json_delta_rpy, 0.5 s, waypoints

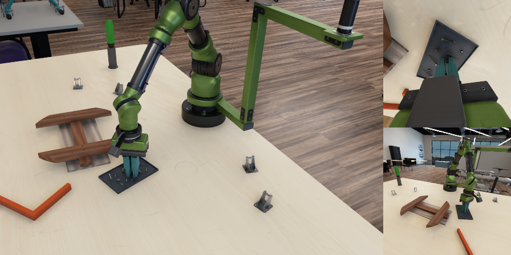R 363 208 15, 0 0 -100, -83 56 0, 10. Camera 602 977 674, -42 -74 -54, -88 47 3

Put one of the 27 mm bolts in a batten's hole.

{"arm": {"position": {"x": -0.1, "y": 0.4, "z": 0.2}, "rotation": {"roll": 0.0, "pitch": 0.0, "yaw": 0.3}, "grip": 0.00}}
